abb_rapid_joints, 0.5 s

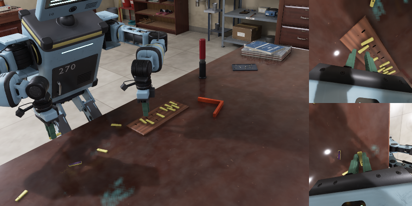R joints 121 67 -94 120 -91 87 -37, 440 -321 102, -1 0 -100, -100 0 1, 12. L joints 115 17 -89 79 -95 89 -78, 568 64 79, 0 0 -100, -64 77 0, 26. Torso joints 358. Base. Camera 1442 -632 731, -67 57 -48, 68 73 -8
T_ROB_R: MoveAbsJ [120.9,66.8,-93.9,119.5,-91.4,87.0,-37.3], vmax, fine, tool0;
T_ROB_R: g_MoveTo 11.9;
T_ROB_L: MoveAbsJ [114.8,17.1,-88.8,79.1,-95.1,88.5,-78.1], vmax, fine, tool0;
T_ROB_L: g_MoveTo 26.2;
Set_torso [358.1];
Set_base [0.0,0.0,0.0];

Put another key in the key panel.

T_ROB_R: g_MoveTo 0.2;
T_ROB_L: MoveAbsJ [115.4,13.8,-89.0,75.3,-94.6,88.7,-96.7], vmax, fine, tool0;
Set_base [0.0,0.2,0.0];
